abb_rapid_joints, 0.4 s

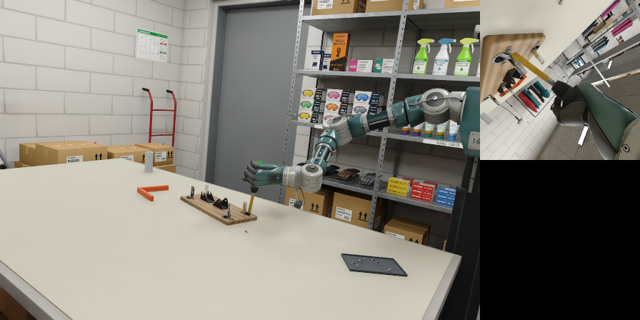R joints 26 68 -52 85 -23 -78 11, 484 -642 166, -17 -98 12, 96 -20 -20, 0, tips 35 64 102, 20 38 67, 5 37 67, -9 34 61, -22 33 58. Torso joints 699. Base. Camera 1483 64 420, -79 -58 -18, -60 79 9
MoveAbsJ [26.4,68.0,-52.0,84.8,-23.3,-78.0,11.1], vmax, fine, tool0;
g_MoveTo 0.0;
Set_thumb [34.9,64.2,102.5];
Set_index [20.1,38.2,67.0];
Set_middle [5.4,37.1,66.9];
Set_ring [-9.0,33.8,60.9];
Set_little [-22.3,32.6,58.3];
Set_torso [699.3];
Set_base [0.0,0.0,0.0];

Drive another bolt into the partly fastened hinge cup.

MoveAbsJ [26.3,67.7,-52.0,84.7,-23.3,-78.1,11.2], vmax, fine, tool0;
Set_thumb [34.4,65.4,101.7];
Set_index [20.9,46.4,55.3];
Set_middle [5.2,44.7,60.7];
Set_ring [-10.5,43.9,55.3];
Set_little [-21.5,40.4,49.2];
